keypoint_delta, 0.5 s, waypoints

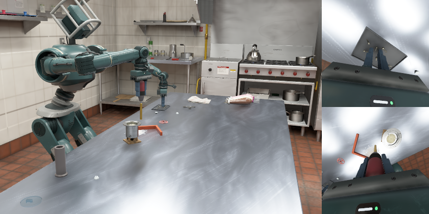R -97 318 1601, 0 100 -1, -63 0 -78, 36. L 22 531 2261, 0 100 -1, 5 -1 -100, 14. Base. Camera 553, 0 24 97, 100 -1 0

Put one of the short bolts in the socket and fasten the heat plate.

R500499500477500472522500528 L499505499500501505500501496
